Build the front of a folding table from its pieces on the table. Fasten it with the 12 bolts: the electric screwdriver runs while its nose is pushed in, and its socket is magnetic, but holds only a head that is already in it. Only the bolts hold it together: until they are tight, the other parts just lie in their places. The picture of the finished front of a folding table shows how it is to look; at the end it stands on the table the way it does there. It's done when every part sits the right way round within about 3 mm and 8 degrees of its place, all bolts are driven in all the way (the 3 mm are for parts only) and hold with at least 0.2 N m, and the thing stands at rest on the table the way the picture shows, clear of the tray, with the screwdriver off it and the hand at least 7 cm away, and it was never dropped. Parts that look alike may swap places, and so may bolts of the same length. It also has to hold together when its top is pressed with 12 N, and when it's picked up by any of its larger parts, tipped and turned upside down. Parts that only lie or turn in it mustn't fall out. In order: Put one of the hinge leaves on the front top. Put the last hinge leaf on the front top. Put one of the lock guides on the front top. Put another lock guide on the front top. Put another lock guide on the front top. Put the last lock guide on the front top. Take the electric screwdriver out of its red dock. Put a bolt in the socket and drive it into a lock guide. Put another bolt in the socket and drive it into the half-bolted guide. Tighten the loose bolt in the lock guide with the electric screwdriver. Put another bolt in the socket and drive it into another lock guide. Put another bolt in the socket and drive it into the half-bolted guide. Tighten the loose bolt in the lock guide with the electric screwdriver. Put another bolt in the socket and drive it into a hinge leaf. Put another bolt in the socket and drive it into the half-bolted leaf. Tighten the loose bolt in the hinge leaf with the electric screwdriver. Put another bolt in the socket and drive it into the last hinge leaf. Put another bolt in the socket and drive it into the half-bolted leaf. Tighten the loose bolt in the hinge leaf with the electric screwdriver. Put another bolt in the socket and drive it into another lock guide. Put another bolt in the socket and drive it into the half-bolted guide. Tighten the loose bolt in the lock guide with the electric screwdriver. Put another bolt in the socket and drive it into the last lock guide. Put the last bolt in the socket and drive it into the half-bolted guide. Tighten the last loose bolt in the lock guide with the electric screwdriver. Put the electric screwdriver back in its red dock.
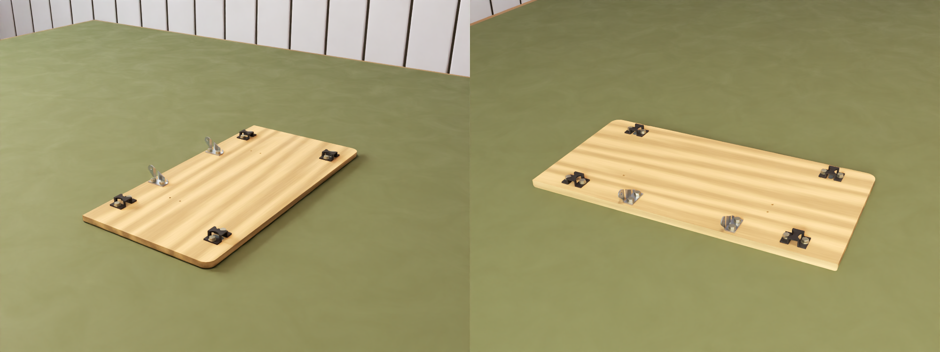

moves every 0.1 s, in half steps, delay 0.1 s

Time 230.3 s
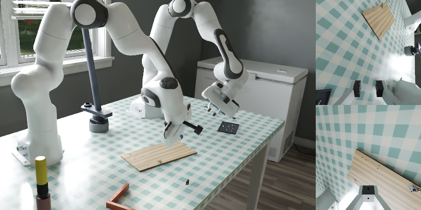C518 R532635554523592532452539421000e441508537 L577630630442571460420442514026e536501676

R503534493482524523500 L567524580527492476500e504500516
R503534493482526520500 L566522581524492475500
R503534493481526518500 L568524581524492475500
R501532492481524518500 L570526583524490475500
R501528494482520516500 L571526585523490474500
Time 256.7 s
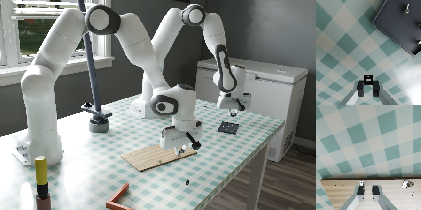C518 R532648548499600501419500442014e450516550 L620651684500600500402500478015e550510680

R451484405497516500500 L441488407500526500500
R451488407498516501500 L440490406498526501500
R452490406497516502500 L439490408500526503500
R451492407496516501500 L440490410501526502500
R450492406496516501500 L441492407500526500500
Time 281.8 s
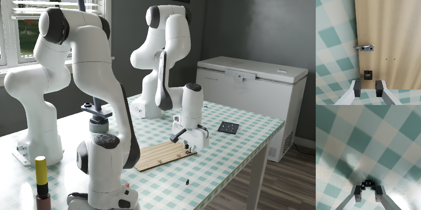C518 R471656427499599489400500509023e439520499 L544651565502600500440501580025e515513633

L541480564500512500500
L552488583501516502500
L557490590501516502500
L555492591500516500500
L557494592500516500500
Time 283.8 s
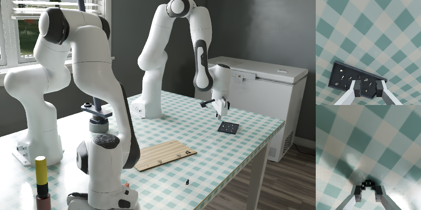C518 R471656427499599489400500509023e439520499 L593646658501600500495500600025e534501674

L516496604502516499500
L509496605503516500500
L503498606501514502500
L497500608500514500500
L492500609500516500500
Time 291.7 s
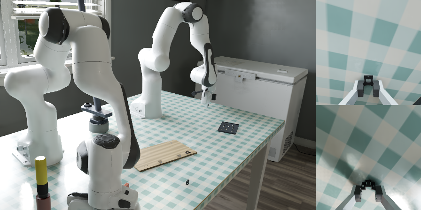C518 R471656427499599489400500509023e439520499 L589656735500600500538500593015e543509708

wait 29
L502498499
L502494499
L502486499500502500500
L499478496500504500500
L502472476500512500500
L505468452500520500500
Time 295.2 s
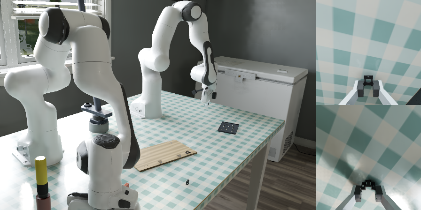C518 R471656427499599489400500509023e439520499 L590653734501600500540500592015e541507707

L508472425501528502500
L508478405500532503500
L509486393498536501500
L511488391500536500500
L512492393500536500500
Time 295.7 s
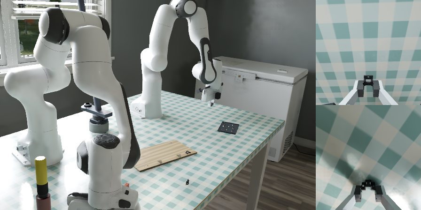C518 R471656427499599489400500509023e439520499 L592647712500600500564500577015e535502697

L512494393498536501500
L511498391498536501500
L507498389498536501500
L502500390499536498500
L499500390499538498500
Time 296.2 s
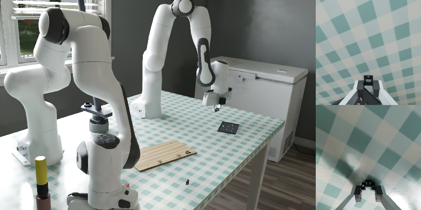C518 R471656427499599489400500509023e439520499 L595646683499600500585500552015e535500688

L493500391498538501500
L487500393498536501500
L479498395499536498500
L470498396500536500500
L461496398498536501500
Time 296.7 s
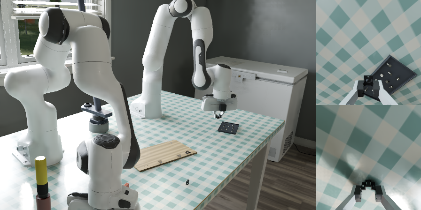C518 R471656427499599489400500509023e439520499 L591646654500600501598500520015e535501679

L453496401498536501500
L444496405498536501500
L439496411500536500500
L430496417500536500500
L424498424498536501500
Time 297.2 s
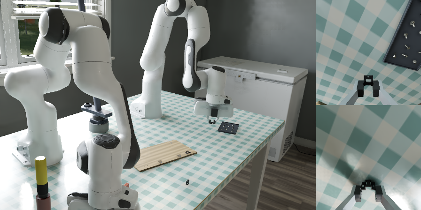C518 R471656427499599489400500509023e439520499 L579645631500600501600501491015e532500671

L417498429498536501500
L414498431498536501500
L411498431498536501500
L412502435498536501500
L412504435500536500500
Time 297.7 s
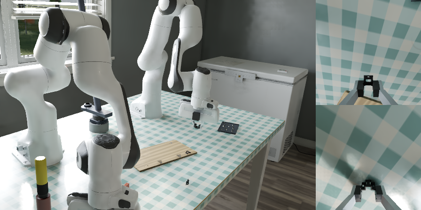C518 R471656427499599489400500509023e439520499 L556644610500600500590500456015e526499665

L412506435500536500500
L413506437500536503500
L416510437500536503500
L425512443498532501500
L436514455500528500500
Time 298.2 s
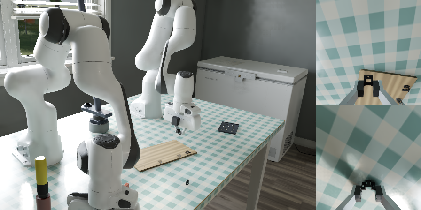C518 R471656427499599489400500509023e439520499 L533646593499600501570501429015e524501656

L456514470498520501500
L474516481498512501500
L490516493498506501500
L496512498
L500508500
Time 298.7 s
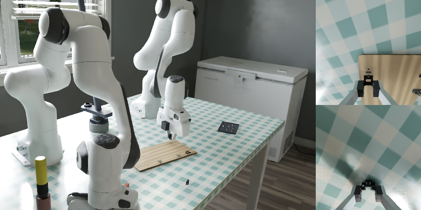C518 R471656427499599489400500509023e439520499 L524650587499600501560501420015e525505649

hold
hold
hold
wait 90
L500504500
L499514498
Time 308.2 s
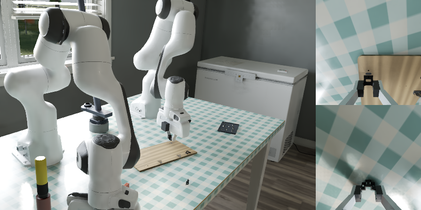C518 R471656427499599489400500509023e439520499 L524650587499600500560501420015e525506648

L499522498
L500518500
hold
hold
R500500500 L498500501
hold
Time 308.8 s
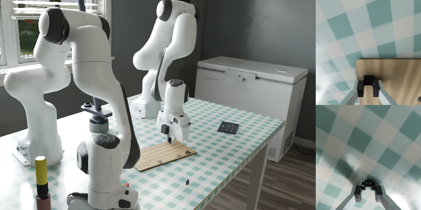C518 R471656427499599489400500509023e439520499 L524654587499600500560501420015e527508645

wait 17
L500502500498500501500
L500502500497500502500
L500504500497500502500
hold
hold
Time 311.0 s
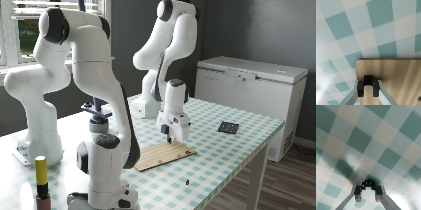C518 R471656427499599489400500509023e439520499 L524654587498600499560500420015e527509645

hold
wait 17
L500500500500500500514
L500500500500500500510
hold
hold
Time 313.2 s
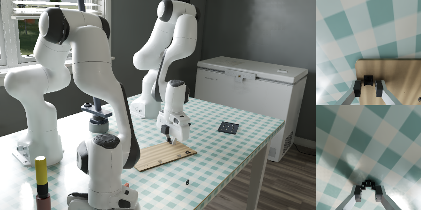C518 R471656427499599489400500509023e439520499 L524655587498600498560500420029e527509645

hold
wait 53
R500496500 L500496500
R501492502 L500492500
R502484503502496499500 L500484500498502501500
R502480506503492498500 L499476498500506503500
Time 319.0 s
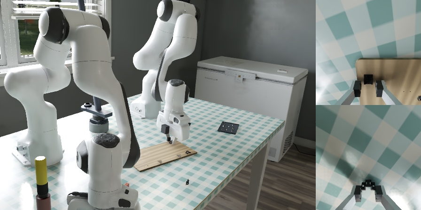C518 R471655427499599489400500509023e439520499 L524654587498600498560500420025e527508645

R505472514508486494500 L498464487501516504500
R508470529514480492500 L495454476502524506500
R514468539516474488500 L490448465501532509500
R518470549518470487500 L488446457501536509500
R519474553517470486500 L488446452501536512500
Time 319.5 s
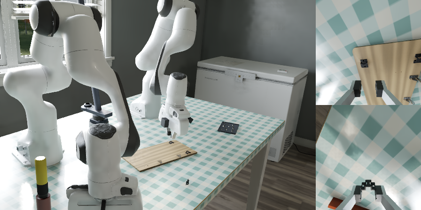C518 R473649432506600497400506494023e431514500 L523644583493600499545503411025e527504653

R520476555516468484500 L488446449499536513500
R518478556517468483500 L489448447498536511500
R519478558516470481500 L489448447498536511500
R519480558516470481500 L490448445498536511500
R518482556513470481500 L490450445497536512500
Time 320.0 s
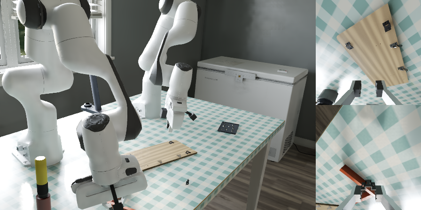C518 R478642447518597514408522467023e422508502 L520630569484599503512505401025e530503657

R516482557513470481500 L489452444497536512500
R516482560512470479500 L489452444495534513500
R518482559512470476500 L486450443494534512500
R519484558511472475500 L484450447494536512500
R520484555510472476500 L483452446494536512500
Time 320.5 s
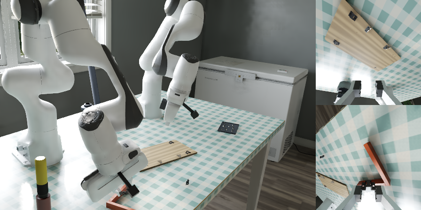C518 R483638462530590531426542447023e417504504 L517617555475597506478501402025e536508655

R519484558510472476500 L483456446493534515500
R519484558510474473500 L481464447492530513500
R521484556509476471500 L482472454494526512500
R521484556507476473500 L481488467496520508500
R518484556506476471500 L485504479496514505500
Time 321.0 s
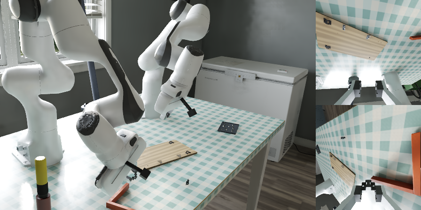C518 R488633477540579546454561436023e415502507 L512606541467594509450491414025e542515648

R517482554506476471500 L490512490
R517482554505478469500 L495510496
R518482556505478469500
R518484556505480467500
R520486555505480467500
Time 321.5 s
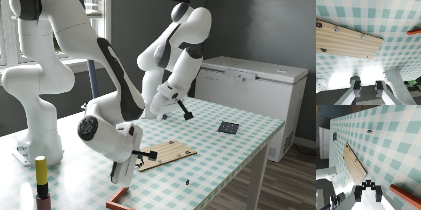C518 R493629492548565559487572432023e414501508 L510607538465593510445488417025e543518645

R520488555504482468500
R519488558504484468500
R518488556503484466500
R518486556503484463500
R518482556503486463500
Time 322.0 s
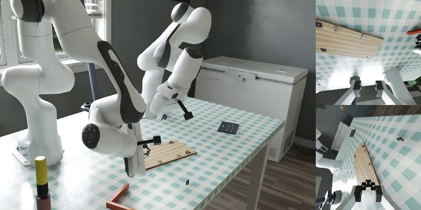C518 R498626507555547570521573435023e415502507 L510607538465593510445488417025e543518645

R518482559502488464500
R518484559502490464500
R518484556503490463500
R517484554503490463500
R517482554502492464500
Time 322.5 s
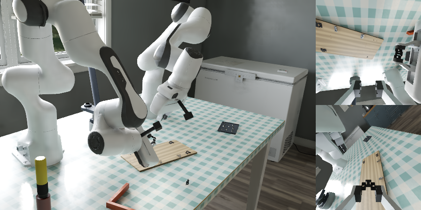C518 R503621522559526577551561440023e417504505 L510607538465593510445488417025e543518645

R518482556502494464500
R516484550501496467500e508516477
R513486542501498470500
R511490532502498476500
R509494526502498482500
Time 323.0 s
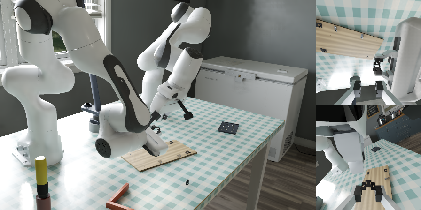C518 R507617536560507580571542443023e419508500 L510607538465593510445488417025e543518645

R506496518501500487500
R504496512500500493500
R502498506500500497500
hold
hold
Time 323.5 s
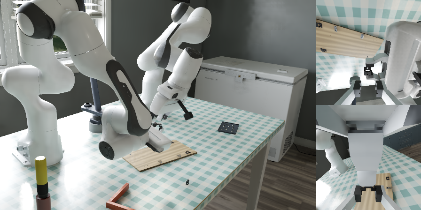C518 R508615540559501581575535444023e421510498 L510607538465593510445488417025e543518645

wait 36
L500502500
L498506501
L497512502501502502500
L494514502
L495516504502502499500
L495514504
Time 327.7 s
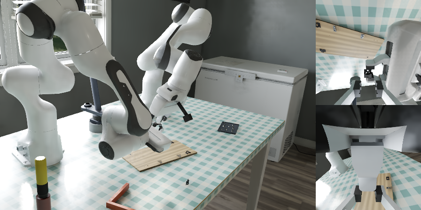C518 R508616540559501580575535444023e421510498 L510609538465593511445488417025e544519644

L495514504503500500500
L496510501
L497508500
L499506498
L500506500500502500500
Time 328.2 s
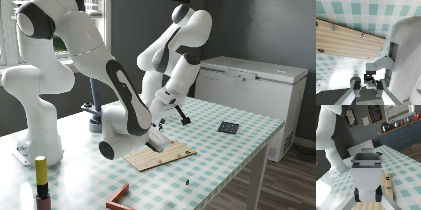C518 R508615540559501580575535444023e421510498 L508612539465593512444490418025e544520643

hold
hold
L500500500
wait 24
L500500500500500500495
hold
L500500500500500500495
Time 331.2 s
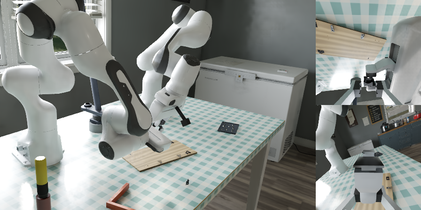C518 R508615540559501580575535444023e421510498 L508613539465593512444490418024e544521643

L500500500500500500495
hold
L500500500500500500495
hold
hold
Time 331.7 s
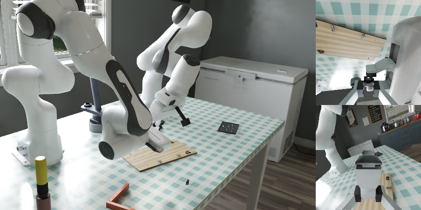C518 R508616540559501580575535444023e421510498 L508613539465593513444490418015e544521643

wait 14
R500500500500500500514
R500500500500500500508
hold
hold
hold
hold
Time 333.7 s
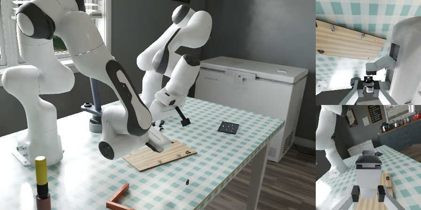C518 R508616540559501580575535444031e421510498 L508613539465593513444490418015e544521643

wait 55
R499500498
R496500495
R493500490
R491500487
R487496475
R482488461
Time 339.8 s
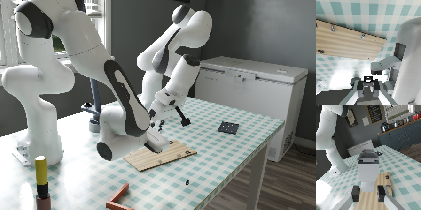C518 R507615538559501580575535444031e420509498 L508613539465593513444490418015e544521643

R476478443
R472470427
R470464413 L500498500
R471462408 L502494499
R472458407 L504490495502498499500
